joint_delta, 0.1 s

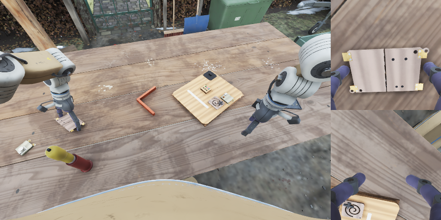R joints 108 47 -125 118 -64 -1 17, 335 -324 116, 0 0 -100, -77 64 0, 61, tips 0 -39 146, 0 39 147. L joints 84 20 -139 40 -70 28 -9, 402 451 24, -29 22 -93, 55 84 3, 113, tips 0 66 146, 0 -64 146. Torso joints 509. Base. Head 0 57. Camera 92 0 605, 54 0 -84, 0 -100 0

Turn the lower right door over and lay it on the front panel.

R500500500500500500500501t500500499i500500500 L501502502503500498501496t500497500i500504501 B500500500
